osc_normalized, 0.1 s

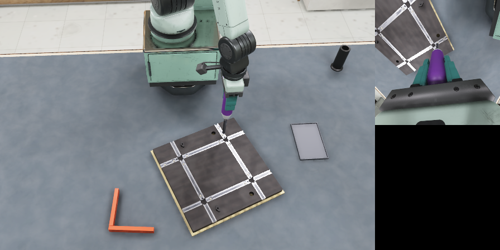R 295 131 202, 0 0 -100, -100 -4 0, 34. Camera 1001 -31 1071, -58 3 -81, 5 100 0

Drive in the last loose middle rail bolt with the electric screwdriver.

[0.064, 0.034, 0.021, 0.000, 0.000, 0.000, 0.48]
